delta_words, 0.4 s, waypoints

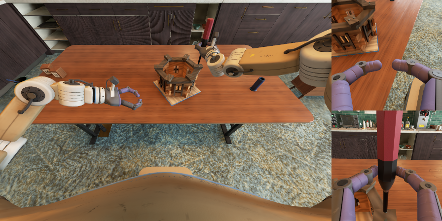R 209 287 640, -1 10 100, 100 2 0, 23, tips 0 -20 146, 0 19 146. L -112 376 328, 79 50 36, 41 0 -91, 15, tips 0 16 130, 0 -15 130. Base. Head 0 55. Camera 593, 0 82 57, 100 0 0

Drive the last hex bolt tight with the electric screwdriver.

R down 5 near 1 tipnear 1 close 15t500527487i500463481 L right 0i500500500 B500500500 E500500
